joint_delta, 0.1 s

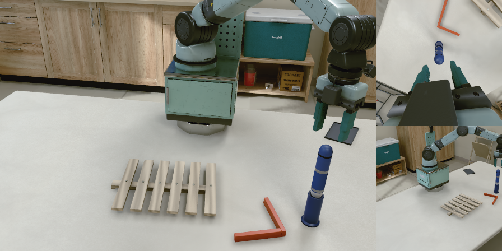R joints -47 53 -18 58 13 71 72, 495 359 278, 2 -2 -100, -65 -76 0, 54. Camera 1276 149 682, -87 -14 -47, -16 99 1

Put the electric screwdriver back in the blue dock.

done
